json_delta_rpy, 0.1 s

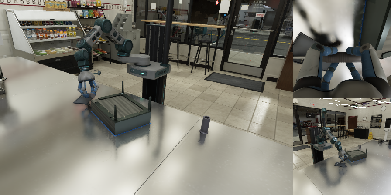R 658 2 824, 12 34 -93, 88 39 26, 43, tips 0 -32 155, 31 0 156, 0 30 156, -30 0 155. Base. Camera 1423 970 1358, -76 -50 -41, -57 82 5

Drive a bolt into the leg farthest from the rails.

{"arm": {"position": {"x": -0.9, "y": -0.3, "z": 0.3}, "grip": 0.18}}
